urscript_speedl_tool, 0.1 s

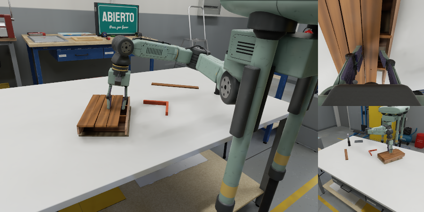R -160 378 860, -12 99 -2, 99 12 8, 46. Base. Camera 460, 2 40 92, 100 -5 0

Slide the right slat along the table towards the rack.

speedl(in_tool([0.000, 0.000, 0.000, 0.00, 0.00, 0.00]), a=5)
rq_move(191)
set_base([0.000, 0.000, 0.00])
